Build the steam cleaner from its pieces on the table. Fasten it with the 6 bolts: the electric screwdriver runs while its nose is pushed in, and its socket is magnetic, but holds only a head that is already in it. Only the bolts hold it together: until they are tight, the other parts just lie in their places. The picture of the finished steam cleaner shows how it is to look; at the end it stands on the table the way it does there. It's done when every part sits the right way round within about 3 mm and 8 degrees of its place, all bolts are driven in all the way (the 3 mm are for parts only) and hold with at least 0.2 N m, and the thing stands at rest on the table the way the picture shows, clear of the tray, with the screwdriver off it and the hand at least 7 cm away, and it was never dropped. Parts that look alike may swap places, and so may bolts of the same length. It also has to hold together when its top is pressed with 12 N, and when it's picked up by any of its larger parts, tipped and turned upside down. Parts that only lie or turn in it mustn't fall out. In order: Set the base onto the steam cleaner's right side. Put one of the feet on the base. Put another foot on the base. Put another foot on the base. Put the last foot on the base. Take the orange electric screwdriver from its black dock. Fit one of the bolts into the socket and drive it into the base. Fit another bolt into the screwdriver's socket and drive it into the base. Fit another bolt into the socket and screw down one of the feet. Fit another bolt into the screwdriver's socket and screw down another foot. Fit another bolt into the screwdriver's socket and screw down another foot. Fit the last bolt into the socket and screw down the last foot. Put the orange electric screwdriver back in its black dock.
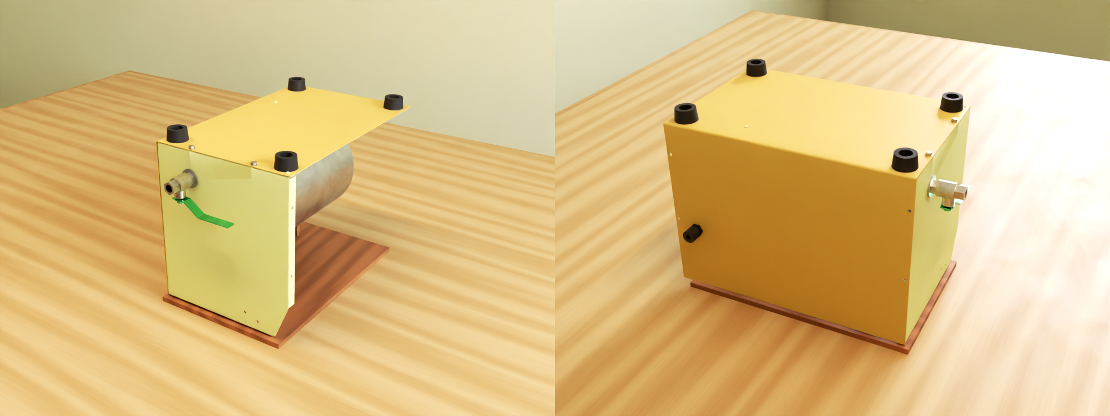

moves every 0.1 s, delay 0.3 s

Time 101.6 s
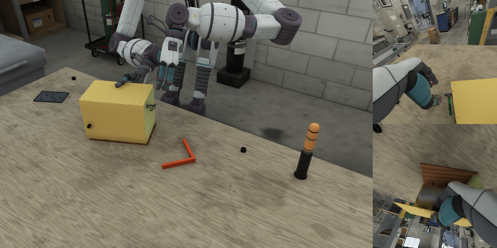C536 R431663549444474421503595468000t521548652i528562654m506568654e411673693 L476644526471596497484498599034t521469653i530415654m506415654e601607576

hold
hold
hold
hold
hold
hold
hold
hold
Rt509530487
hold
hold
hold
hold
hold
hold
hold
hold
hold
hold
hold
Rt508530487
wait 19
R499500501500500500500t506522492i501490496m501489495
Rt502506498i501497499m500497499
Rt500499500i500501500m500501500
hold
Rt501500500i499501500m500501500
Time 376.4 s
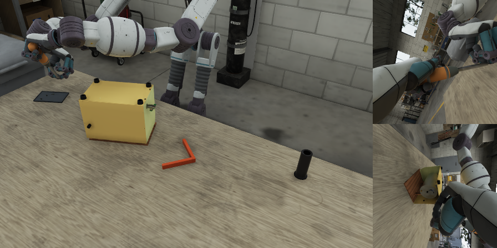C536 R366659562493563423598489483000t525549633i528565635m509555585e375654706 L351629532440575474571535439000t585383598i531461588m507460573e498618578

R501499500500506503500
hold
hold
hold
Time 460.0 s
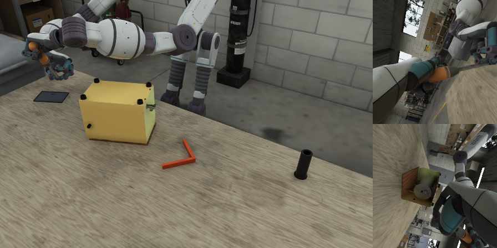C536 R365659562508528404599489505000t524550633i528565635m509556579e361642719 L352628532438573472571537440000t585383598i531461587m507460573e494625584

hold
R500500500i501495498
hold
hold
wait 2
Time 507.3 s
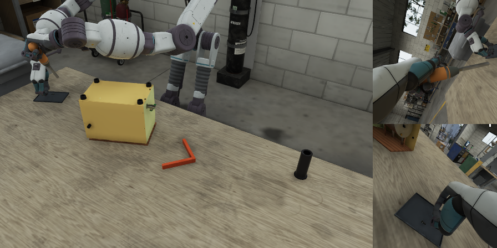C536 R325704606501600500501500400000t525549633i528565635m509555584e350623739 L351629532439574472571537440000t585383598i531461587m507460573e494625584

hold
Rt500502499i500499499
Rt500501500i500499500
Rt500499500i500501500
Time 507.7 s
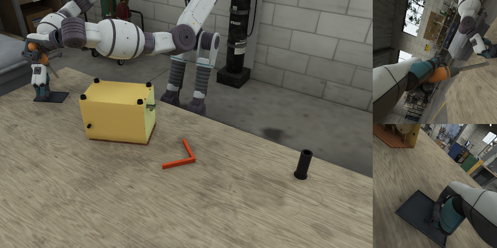C536 R325709606501600500501500400000t525549633i528565635m509555584e351626738 L351629532439574472571537441000t585383598i531461587m507460573e494625584

hold
Rt500498500i500502500
Rt500498500
Rt500495500i499506500m500500503
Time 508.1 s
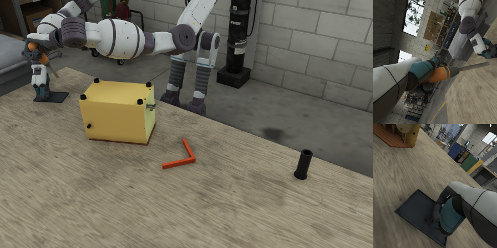C536 R325709606501600500501500400000t525549633i528565635m509555584e351626738 L351629532439574472571537440000t585383598i531461587m507460573e494625584

Rt500493500i499508500m500499506
Rt500495500m500500506
Rt499498500m500500505
hold
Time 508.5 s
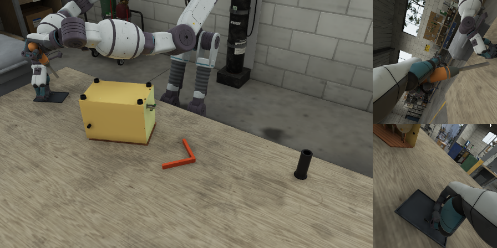C536 R325709606501600500501500400000t525546633i528568635m509555585e351626738 L351629532439574472571537441000t585383598i531461587m507460573e494625584

hold
Rm500500501
hold
R501497500
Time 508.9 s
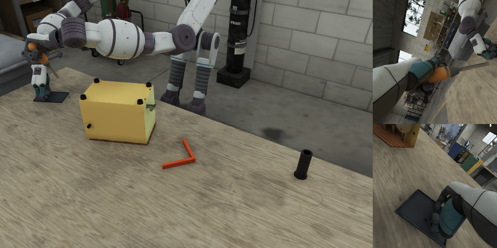C536 R325709606501600500501500400002t524542633i527575635m509554592e351626738 L351629532439574472571537441000t585383598i531461587m507460573e494625584

R501491500
R500489499
R500493499
hold
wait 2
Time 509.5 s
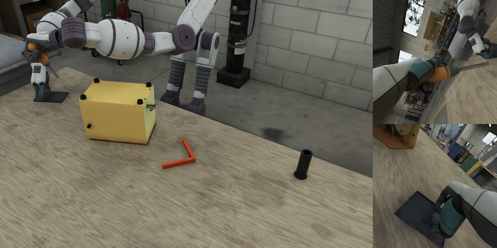C536 R325706606500600500501500400002t524542633i527575635m509554593e350625738 L351629532439574472571537440000t585383598i531461587m507460573e494625584

hold
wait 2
R496492501
R489477502
R487471502
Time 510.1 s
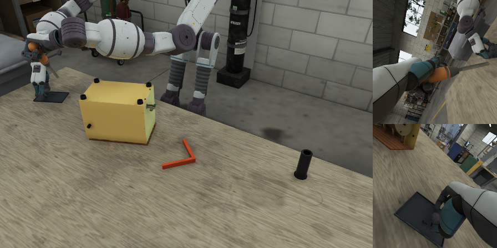C536 R325706606501600500501500400002t524542633i527575635m509554593e350625738 L351629532439574472571537440000t585383598i531461587m507460573e494625584

R493483501
hold
R500501500
hold
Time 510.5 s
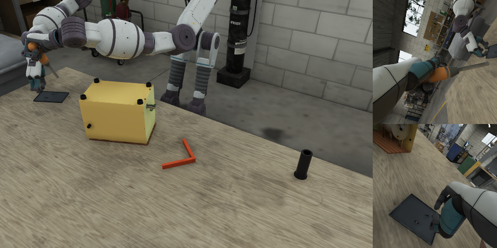C536 R321698606500600500501500400002t524542633i527575635m509554593e349621739 L351629532439574472571537440000t585383598i531461587m507460573e494625584

hold
hold
hold
hold
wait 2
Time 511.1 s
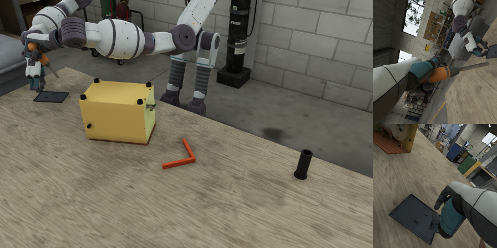C536 R321698606501600500501500400002t524542633i527575635m509554593e348621739 L351629532439574472571537440000t585383598i531461587m507460573e494625584

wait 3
R501501500500499500500
R502505500500496500500
R503510500500493500500
R505516500500489500500
R506519500500487500500
R505518501500489500500e503507491
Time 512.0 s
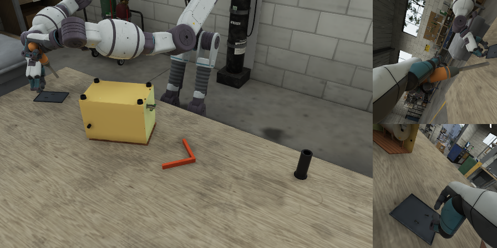C536 R322699606500600500504500400002t524542633i527575635m509554593e349621739 L351629532439574472571537441000t585383598i531461587m507460573e494625584

R503515500500492500500
R502511500
R501508500
R500505501
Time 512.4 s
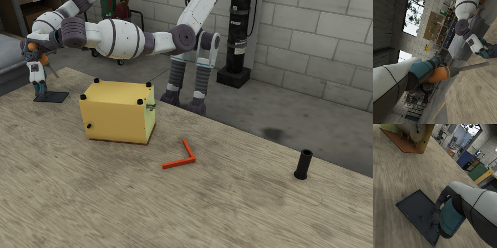C536 R324706607500600500520500402002t524542633i527575635m509554593e350625735 L351629532439574472571537441000t585383598i531461587m507460573e494625584

R500504500
Ri499501501
Ri499501501
hold
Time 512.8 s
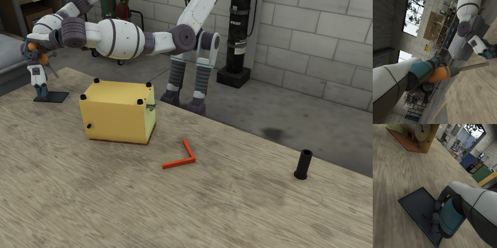C536 R324710606501600499524499403002t524542633i527574635m509554593e351627733 L351629532439574472571537440000t585383598i531461587m507460573e494625584

hold
Rt501500500
hold
Ri499502502
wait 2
Rt500501500i500500501
Rt499505500i500496501
hold
Rt500504500i501496500
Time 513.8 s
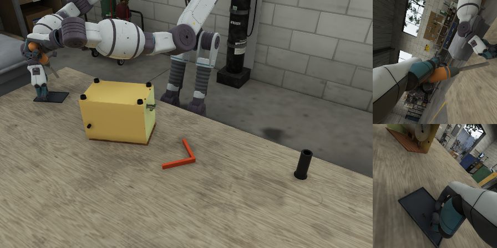C536 R324710606501600499524499403002t525542633i527574635m509554593e351627733 L351629532439574472571537440000t585383598i531461587m507460573e494625584

Rt500504500i500496500
Ri500496501
R500500501t500503500i500496501
Rt500499500i500500501
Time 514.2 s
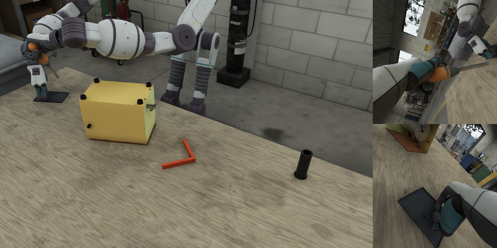C536 R324710606501600499524499403000t524547633i528569635m509554593e351627733 L351629532439574472571537441000t585383598i531461587m507460573e494625584

R500504501t501503499i501498499m500500499
Rt501503498m500500496
Ri500498499
Rm500500496
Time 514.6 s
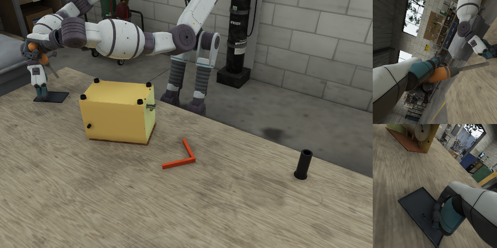C536 R324710606501600500524500403000t524549633i528566635m509554593e351627733 L351629532439574472571537441000t585383598i531461587m507460573e494625584

Rm500500496
R500501501m500500496
R500498501
R500494501
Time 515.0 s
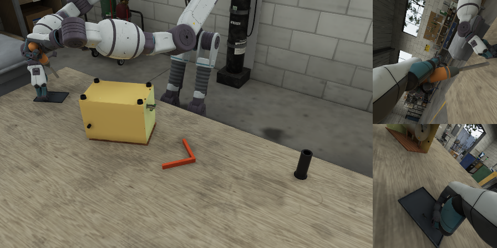C536 R324710606501600500523499403000t524549633i528566634m509554588e351627733 L351629532439574472571537441000t585383598i531461587m507460573e494625584

R500489501
R500486501
R501485501
R501490500
